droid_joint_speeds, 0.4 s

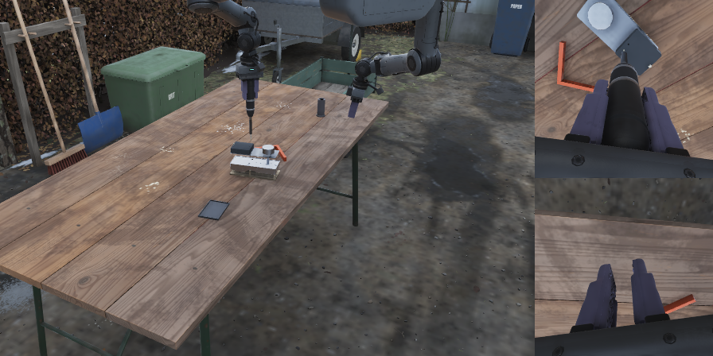R joints -1 8 10 77 -45 -65 -16, 412 -290 183, 11 14 -98, -77 64 0, 20. L joints 71 33 -102 90 -67 -16 135, 454 181 331, 0 0 -100, 17 98 0, 33. Torso joints 754. Base. Camera -1180 1005 975, 77 -42 -48, -48 -88 0

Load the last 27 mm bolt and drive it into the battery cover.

[0.00, 0.00, 0.01, 0.00, -0.01, 0.00, 0.00, 0.79, 0.00, -0.01, 0.00, 0.00, 0.00, 0.00, 0.00, 1.00, 0.000, 0.001, 0.002, 0.001]
